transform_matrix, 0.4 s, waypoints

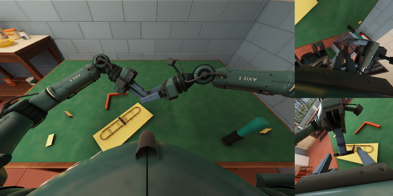R 383 0 225, 1 87 -50, 87 -25 -43, 79. L 387 14 226, -44 -79 -42, 24 -56 79, 12. Base. Head 0 48. Camera 108 0 518, 67 0 -74, 0 -100 0
right matrix: 0.499 0.866 0.005 0.383 0.428 -0.252 0.868 0.000 0.753 -0.431 -0.496 0.225; gripper: 0.079
left matrix: 0.867 0.241 -0.436 0.387 -0.244 -0.558 -0.793 0.014 -0.434 0.794 -0.425 0.226; gripper: 0.012
base: 0.000 0.000 0.000
head: -0.001 0.836

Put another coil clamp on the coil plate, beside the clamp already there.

right matrix: 0.578 0.816 0.005 0.387 0.423 -0.305 0.853 -0.049 0.697 -0.491 -0.522 0.242; gripper: 0.082
left matrix: 0.867 0.259 -0.425 0.400 -0.196 -0.608 -0.769 0.052 -0.458 0.750 -0.477 0.232; gripper: 0.000
head: -0.004 0.835
